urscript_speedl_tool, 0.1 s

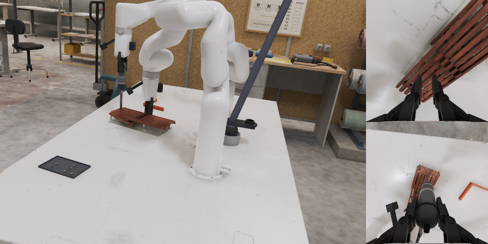R -253 326 1557, 1 100 -1, 11 1 99, 35. L -109 488 1461, 0 100 0, -29 0 96, 20. Camera 593, 4 35 94, 99 -10 0

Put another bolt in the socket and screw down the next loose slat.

speedl(in_tool([-0.001, 0.000, -0.007, 0.00, 0.00, 0.00]), a=5) # right
rq_move(198) # right
speedl(in_tool([0.142, -0.102, -0.049, -0.01, -0.03, -0.72]), a=5) # left
rq_move(226) # left
